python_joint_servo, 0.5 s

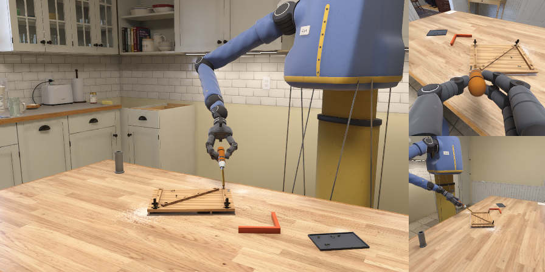R joints 40 61 -88 120 -4 -17 145, 588 -108 140, 45 67 -59, 81 -58 -4, 18, tips 0 -25 175, 15 18 177, -15 13 176. Torso joints 912. Base. Camera 1505 1152 523, -54 -82 -19, -83 55 0
arm.servo_j([0.699, 1.059, -1.540, 2.093, -0.070, -0.305, 2.528])
arm.gripper.move(0.018)
arm.move_thumb(0.000, -0.025, 0.175)
arm.move_index(0.015, 0.018, 0.177)
arm.move_middle(-0.015, 0.013, 0.176)
torso.move(0.912)
base.move(0.000, 0.000, 0.000)

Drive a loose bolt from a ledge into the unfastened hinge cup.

arm.servo_j([0.697, 1.050, -1.538, 2.085, -0.069, -0.305, 2.526])
arm.gripper.move(0.003)
arm.move_thumb(0.000, -0.005, 0.167)
arm.move_index(0.015, -0.005, 0.167)
arm.move_middle(-0.015, 0.005, 0.173)
